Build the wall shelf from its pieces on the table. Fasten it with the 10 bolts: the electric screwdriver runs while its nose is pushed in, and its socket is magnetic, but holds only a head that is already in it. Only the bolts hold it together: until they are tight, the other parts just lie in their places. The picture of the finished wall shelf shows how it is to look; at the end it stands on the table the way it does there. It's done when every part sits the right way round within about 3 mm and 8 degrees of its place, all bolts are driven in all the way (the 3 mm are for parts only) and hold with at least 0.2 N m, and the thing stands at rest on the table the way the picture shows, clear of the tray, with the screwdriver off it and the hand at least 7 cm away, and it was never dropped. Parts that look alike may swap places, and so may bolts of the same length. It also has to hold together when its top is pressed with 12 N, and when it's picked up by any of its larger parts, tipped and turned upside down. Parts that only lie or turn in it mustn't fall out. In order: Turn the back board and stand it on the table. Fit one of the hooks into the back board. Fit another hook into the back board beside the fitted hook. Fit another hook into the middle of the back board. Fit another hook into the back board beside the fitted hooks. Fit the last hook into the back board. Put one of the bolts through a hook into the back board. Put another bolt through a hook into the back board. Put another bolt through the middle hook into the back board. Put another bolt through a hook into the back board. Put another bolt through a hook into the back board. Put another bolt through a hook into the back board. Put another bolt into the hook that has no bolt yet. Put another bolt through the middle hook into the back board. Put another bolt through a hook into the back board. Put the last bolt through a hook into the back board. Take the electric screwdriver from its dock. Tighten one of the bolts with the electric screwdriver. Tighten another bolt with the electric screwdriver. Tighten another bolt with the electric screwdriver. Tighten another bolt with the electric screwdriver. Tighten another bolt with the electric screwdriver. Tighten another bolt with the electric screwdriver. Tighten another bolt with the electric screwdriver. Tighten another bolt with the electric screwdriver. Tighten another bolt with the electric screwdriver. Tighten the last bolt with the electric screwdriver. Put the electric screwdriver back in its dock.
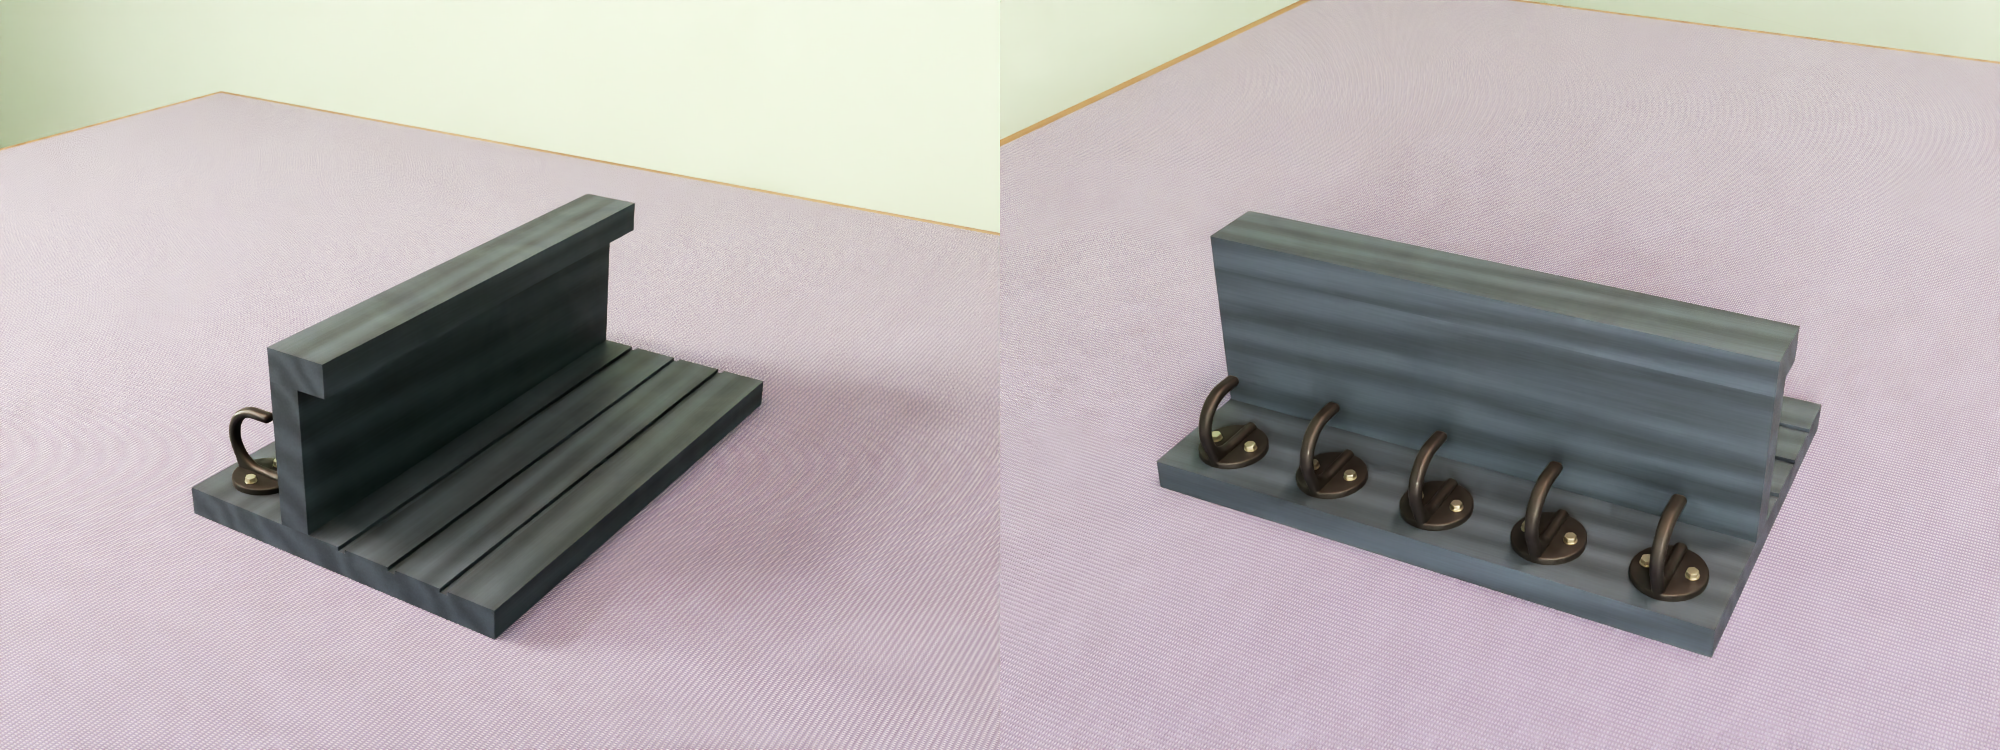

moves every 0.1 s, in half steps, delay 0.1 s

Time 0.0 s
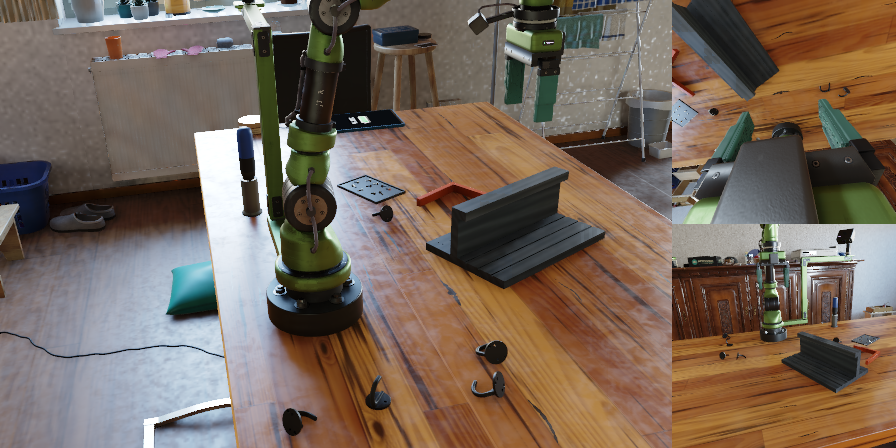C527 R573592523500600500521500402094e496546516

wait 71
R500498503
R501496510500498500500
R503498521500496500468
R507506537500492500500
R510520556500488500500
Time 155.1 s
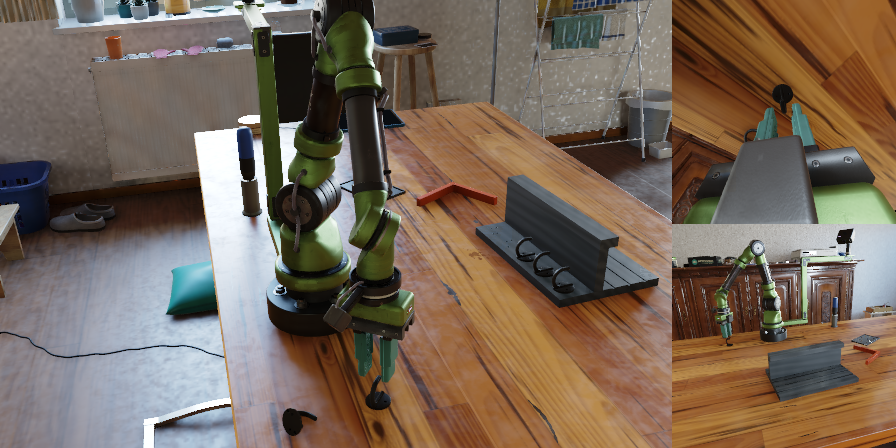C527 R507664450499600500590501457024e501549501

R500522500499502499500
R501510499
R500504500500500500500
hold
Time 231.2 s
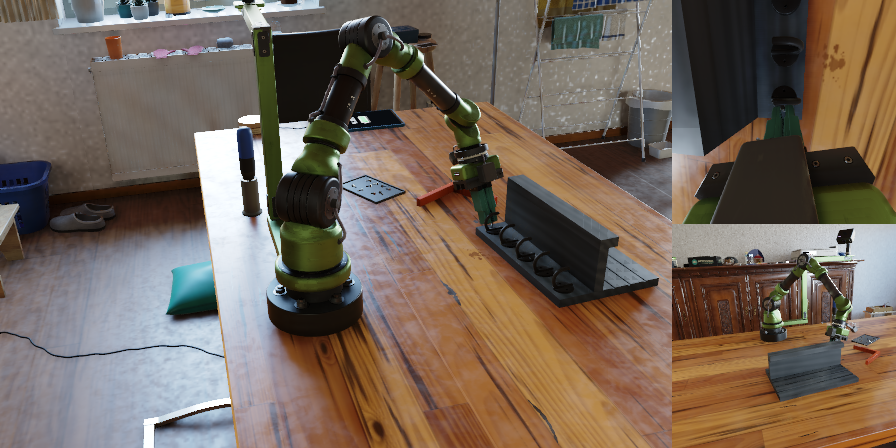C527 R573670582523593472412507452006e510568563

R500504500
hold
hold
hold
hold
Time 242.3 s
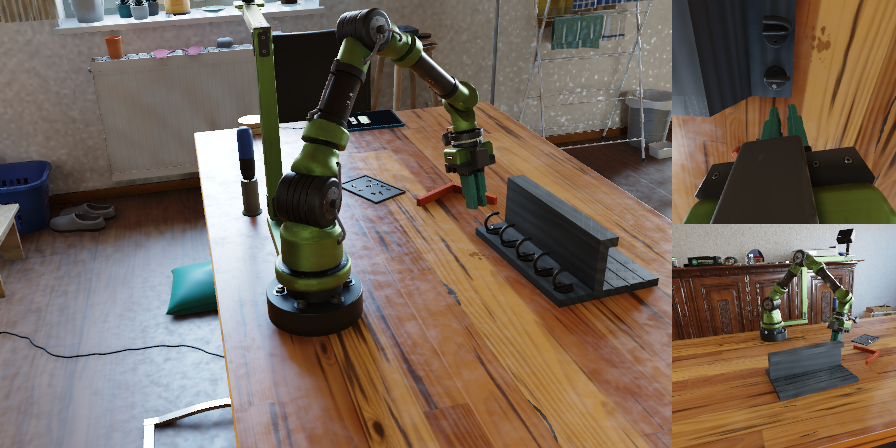C527 R566662589512598482413502451013e509564558

R431490582541492541500
R431498585545492540500
R431506585548492538500
R433512583549494536500
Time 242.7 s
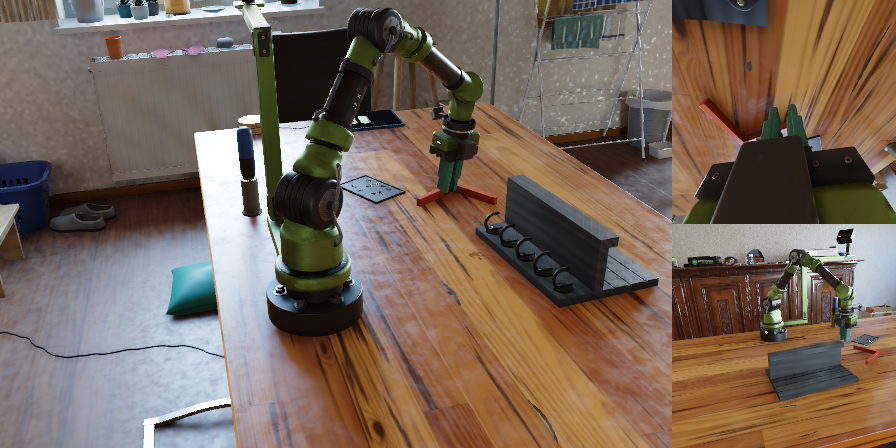C527 R552660606484598510417492445013e515563553

R434520582551494535500
R440528579552496533500
R447534575550498528500
R454536569546500523500
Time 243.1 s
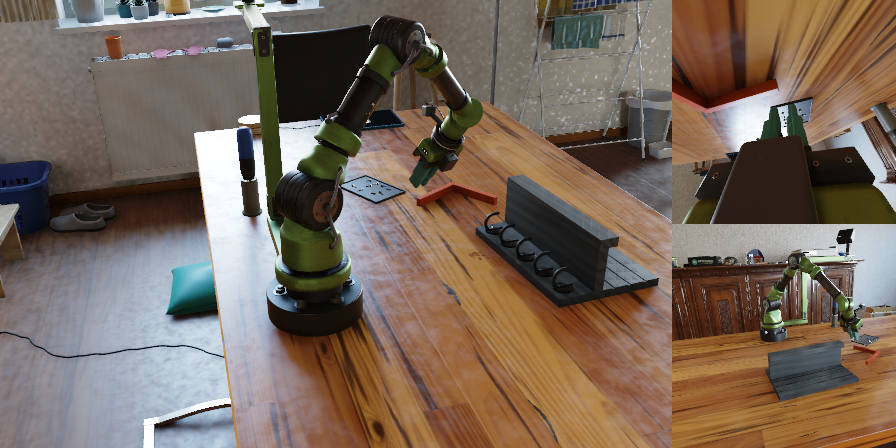C527 R538663624459581542422493438013e525568551

R462534556536502519500
R474528540525502512500
R485518522514502506500
R494508508
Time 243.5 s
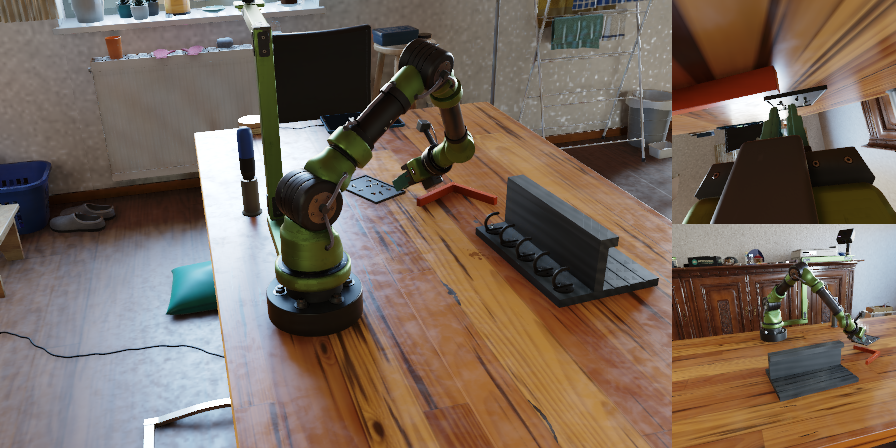C527 R530670636449561561422499437013e536579551

hold
hold
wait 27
R500500503
R495500510500498500500
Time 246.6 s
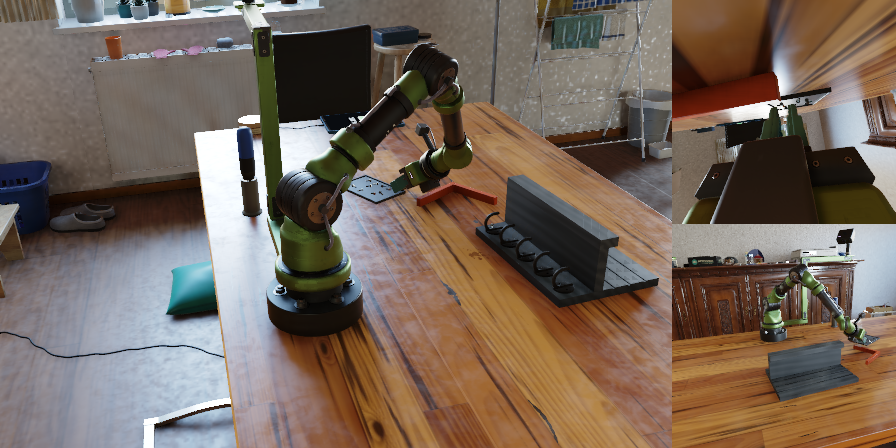C527 R529671637449559563422500437013e537581551

R489500518
R482500527500496500500
R477502534500494500500
R479504533
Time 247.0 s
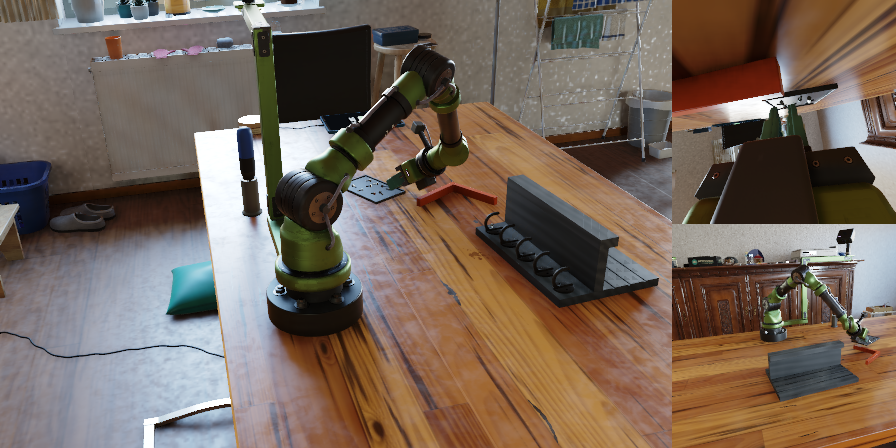C527 R527670642448559562424500436013e536582554

R486506523500498500500
R494508511
R497512503
R499510499
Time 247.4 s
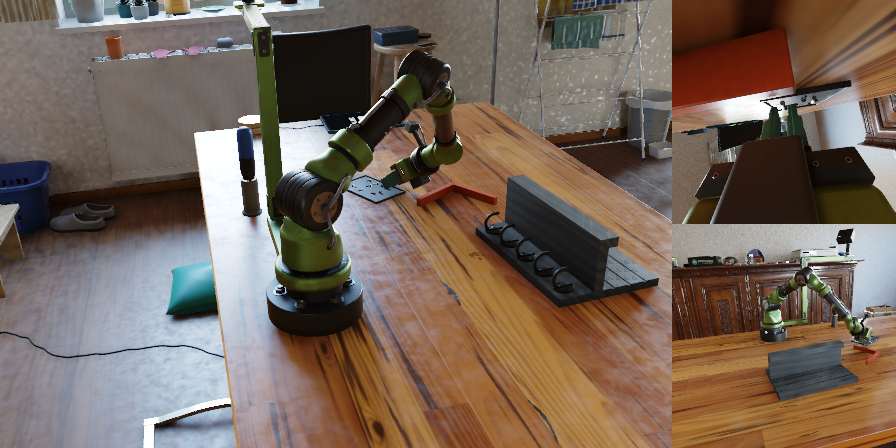C527 R524672646447559561425500434013e535584558

R499508499
hold
hold
R500500500500500500487
hold
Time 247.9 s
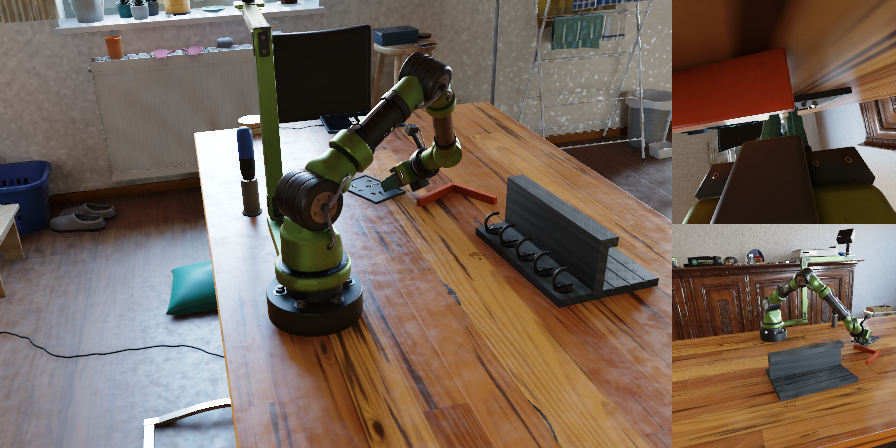C527 R524673646447559561425500434013e536585558

hold
hold
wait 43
R500494500
R500484497499500499500
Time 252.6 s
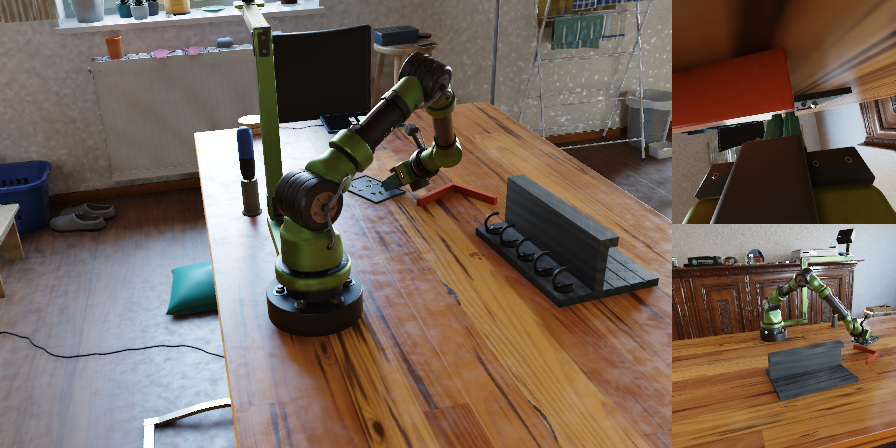C527 R524673646447559561425500434006e536585558

R508470488493498495500
R517460474486498491500
R527452456478498488500
R538450441472498485500
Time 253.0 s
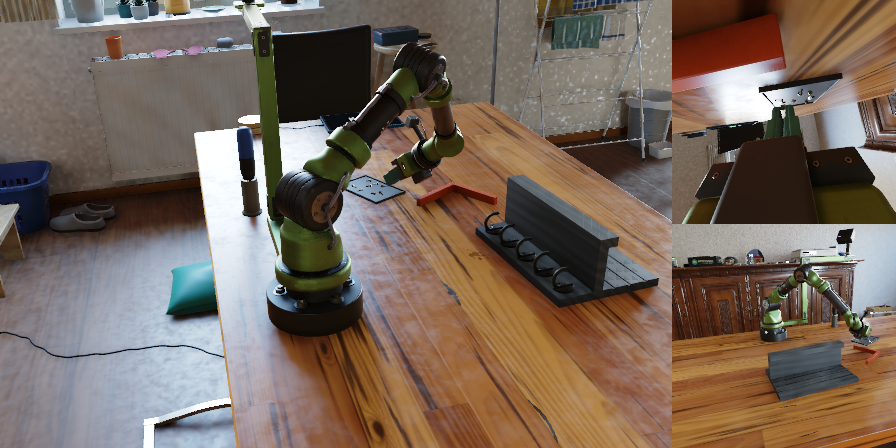C527 R525668643448563558425499434006e532579557

R548454431468498483500
R556462425466500480500
R559468422464502479500
R557472420466502477500
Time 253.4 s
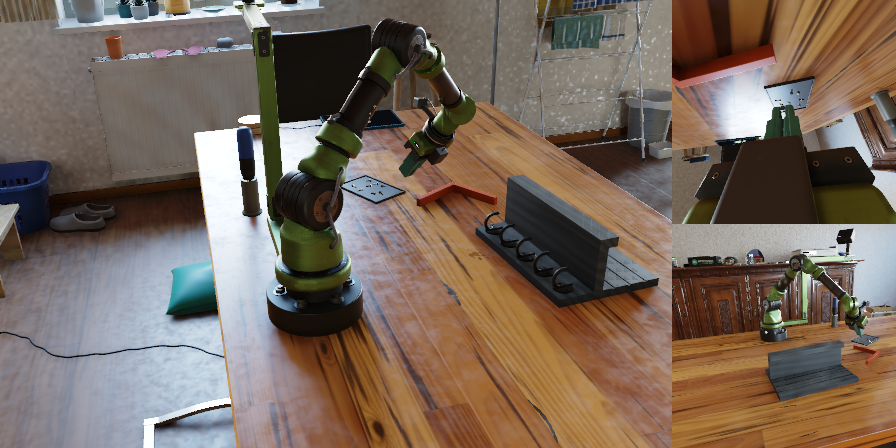C527 R535658629457580541425494434006e523568553

R555476418466504477500
R553482413466504477500
R556486413466506474500
R559490413467506473500
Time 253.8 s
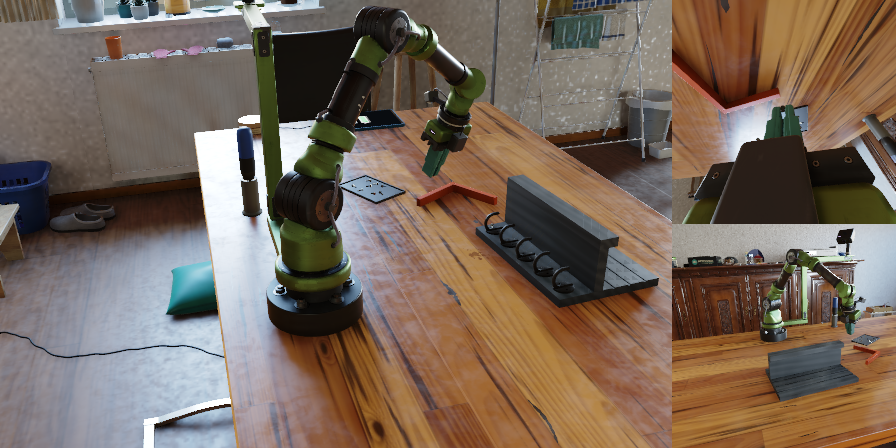C527 R547653611473594521422491439006e516561549

R562492414469506472500
R562496414470508473500
R562502414472508472500
R559510413472508469500
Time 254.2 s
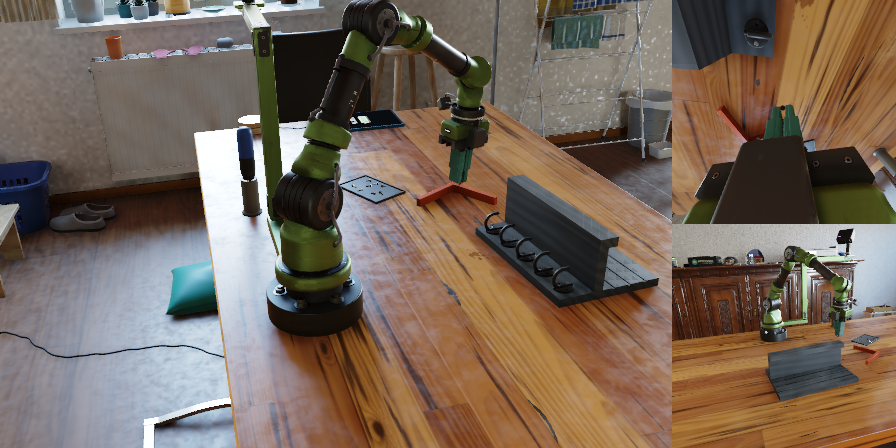C527 R560651593493600500417494445006e511558548

R556522419472508469500
R551532429476508471500
R541544441480508475500
R530550456485506481500
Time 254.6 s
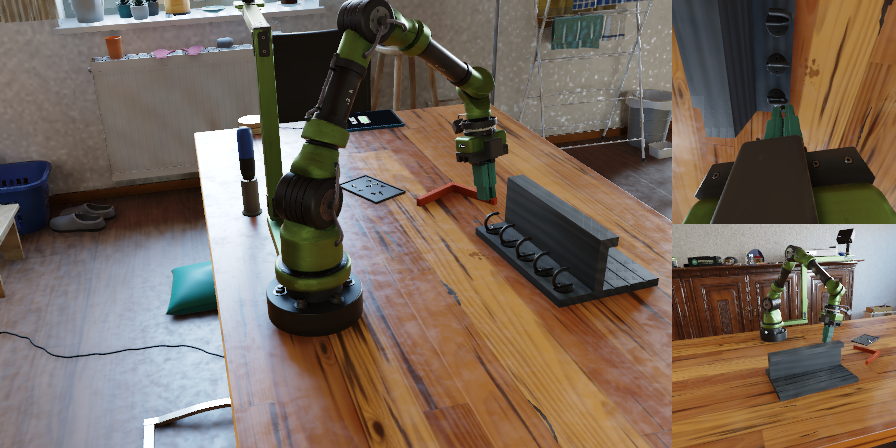C527 R572655576514597480413502450006e509558549

R520552471491502487500
R515548481
R509540486
R506528492500502500500
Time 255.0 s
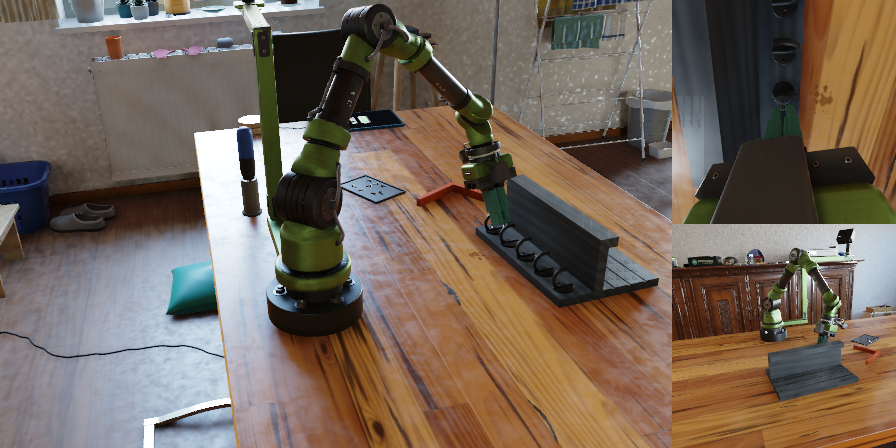C527 R577666568523593472412507452006e512562554

R503514497
hold
R500500500
hold
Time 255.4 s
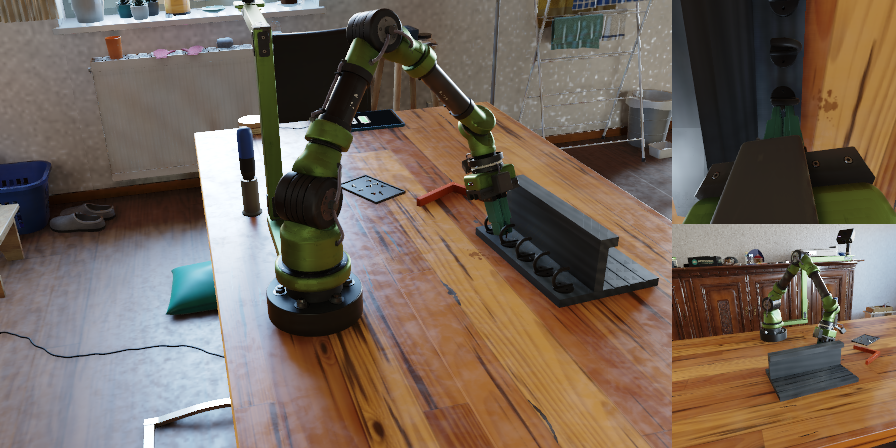C527 R578669567523593472412507453006e513564556

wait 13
R500502500
R500504500
R500506500
R500506500
